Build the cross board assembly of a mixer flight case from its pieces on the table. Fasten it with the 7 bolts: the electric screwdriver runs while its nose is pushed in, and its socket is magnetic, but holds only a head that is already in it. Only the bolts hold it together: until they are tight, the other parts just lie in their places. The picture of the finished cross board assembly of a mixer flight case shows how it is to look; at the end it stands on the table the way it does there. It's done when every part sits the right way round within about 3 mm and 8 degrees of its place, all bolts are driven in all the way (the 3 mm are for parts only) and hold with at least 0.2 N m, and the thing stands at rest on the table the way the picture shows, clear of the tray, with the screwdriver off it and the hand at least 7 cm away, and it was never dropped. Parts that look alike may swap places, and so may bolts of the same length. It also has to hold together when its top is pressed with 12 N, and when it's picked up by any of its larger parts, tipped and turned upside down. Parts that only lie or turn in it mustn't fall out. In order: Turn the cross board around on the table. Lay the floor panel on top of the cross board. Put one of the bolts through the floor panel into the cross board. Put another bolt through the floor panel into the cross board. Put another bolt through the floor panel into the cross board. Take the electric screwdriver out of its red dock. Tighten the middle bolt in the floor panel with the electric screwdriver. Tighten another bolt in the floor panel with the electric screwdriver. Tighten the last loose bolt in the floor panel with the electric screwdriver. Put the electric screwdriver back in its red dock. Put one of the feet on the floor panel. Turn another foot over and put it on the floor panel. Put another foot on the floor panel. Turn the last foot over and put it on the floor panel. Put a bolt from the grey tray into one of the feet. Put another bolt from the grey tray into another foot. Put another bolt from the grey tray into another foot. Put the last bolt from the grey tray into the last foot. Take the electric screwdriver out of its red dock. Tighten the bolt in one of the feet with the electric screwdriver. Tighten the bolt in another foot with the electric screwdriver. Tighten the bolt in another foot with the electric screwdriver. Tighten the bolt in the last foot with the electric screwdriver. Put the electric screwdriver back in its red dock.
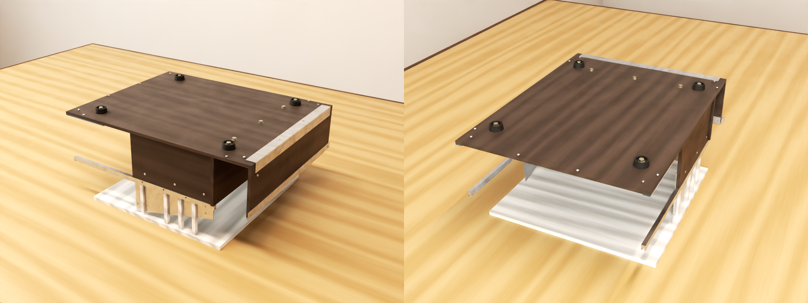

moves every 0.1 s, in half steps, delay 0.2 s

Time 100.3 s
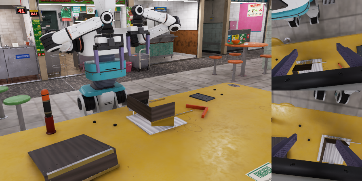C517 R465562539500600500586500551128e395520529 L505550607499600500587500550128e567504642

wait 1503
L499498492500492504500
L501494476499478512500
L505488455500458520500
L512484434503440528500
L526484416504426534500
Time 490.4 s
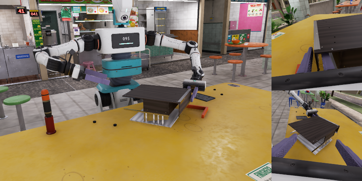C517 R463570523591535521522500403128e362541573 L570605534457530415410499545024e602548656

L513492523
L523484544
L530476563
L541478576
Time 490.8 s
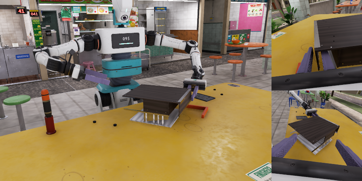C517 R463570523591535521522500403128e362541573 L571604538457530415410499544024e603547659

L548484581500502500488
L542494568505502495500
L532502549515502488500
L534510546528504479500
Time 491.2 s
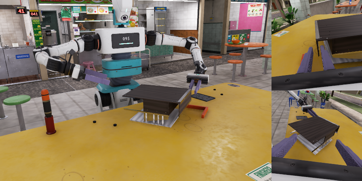C517 R463570523591535521522500403128e362541573 L581600554458531415410499544024e606541674

L545516557537506471500
L556522566541506469500e500448520
L560528567543506469500e498468518
L565532571545506469500e497478510
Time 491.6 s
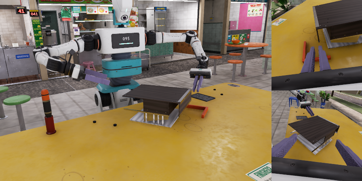C517 R463570523591535521522500403128e362541573 L589602565462555425412505548012e607530680

L567532573547506468500e498488502
Re498498500 L567532575549508468500e501496494
L567530575549508468500e502498482
L567530575551510468500
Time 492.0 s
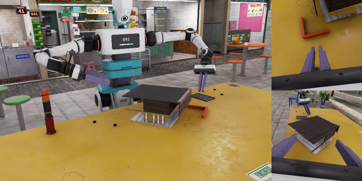C517 R463570523591535521522500403128e362542573 L603608581475582449416508554012e606526683

L567530573551510470500e503494459
L560526567547510472500
L547526559544510477500
L533518542534508482500
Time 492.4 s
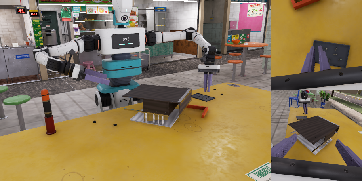C517 R463570523591535521522500403128e362541573 L617614597493598483422505562012e607525678

L521512528521504489500
L517512522511502495500
L512512519e501512506
L507510511
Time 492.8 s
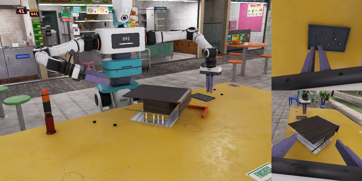C517 R463570523591535521522500403128e362540573 L624618605504600504425500566012e606524671

L505510505
L502508500
L498508500
hold
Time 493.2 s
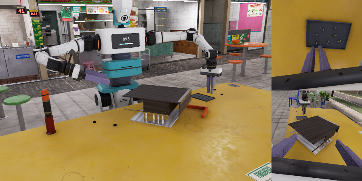C517 R463570523591535521522500403128e362541573 L625620607505600505425500566012e607526671

hold
hold
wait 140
L495504495
L488508487500496500500
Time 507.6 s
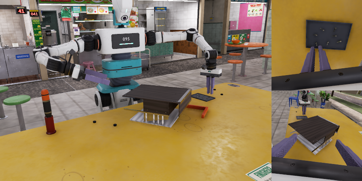C517 R463570523591535521522500403128e362541573 L625621607505600505425500566012e607526671

L484512482500494500500
L482516480500494500500
L484516484
L491516491
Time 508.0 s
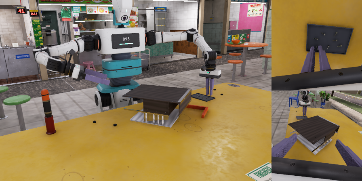C517 R463570523591535521522500403128e362541573 L622623604504600505423500564012e607526669

L498512496
L500510500
L500508500
L500506500
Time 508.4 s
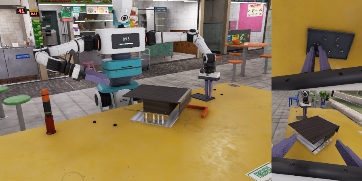C517 R463570523591535521522500403128e362541573 L621626603504600505423500563012e606527666

L502504498
hold
L500502500
L500502500500500500488
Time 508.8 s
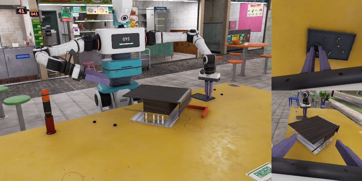C517 R463570523591535521522500403128e362541573 L621627602504600505423500563012e606528665

hold
R500500500
hold
hold
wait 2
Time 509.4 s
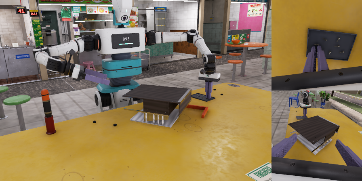C517 R463570523591535521522500403128e362541573 L621627602504600505423500563006e606528665

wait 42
L500496502
L500482502
L497466492498500500500
L488454481
L478448470495500507500
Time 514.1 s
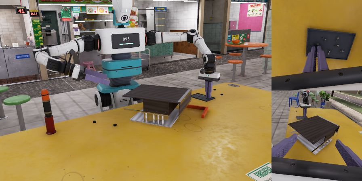C517 R463570523591535521522500403128e362541573 L621626603504600505423500563006e606527666

L468444453486502516500
L461444442480502520500
L452440433479502523500
L447436428477502523500
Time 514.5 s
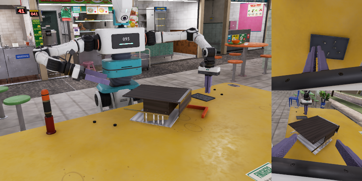C517 R463570523591535521522500403128e362541573 L616615596499600500423499564006e606525667

L445434428475502523500
L445436428475502523500
L445436426475502523500
L442438422475502525500
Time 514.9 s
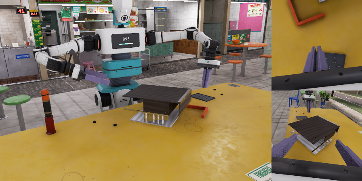C517 R463570523591535521522500403128e362541573 L606601581482597483424498565006e606523666

L438444419475502525500
L438450417473502525500e495504472
L436458417471502526500
L436464415471502526500
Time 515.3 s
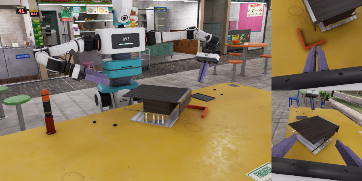C517 R463570523591535521522500403128e362541573 L593588564465587466426496567006e605524661

L435472413473502523500
L435482413473502523500
L437492413473500523500
L439502413473500523500
